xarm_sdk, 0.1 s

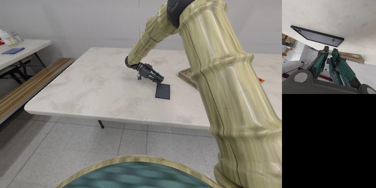R 730 -57 819, -19 -87 -44, 98 -22 0, 13. Base. Head 6 44. Camera 132 9 1257, 71 8 -70, 11 -99 0
arm.set_servo_cartesian([730.0, -57.2, 818.6, 179.7, 63.7, 77.1])
arm.set_gripper_position(97)
base.move(0.0, 0.0, 0.0)
head.move(6.2, 44.4)

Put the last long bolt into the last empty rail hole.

arm.set_servo_cartesian([730.1, -57.2, 815.9, 180.2, 63.8, 78.1])
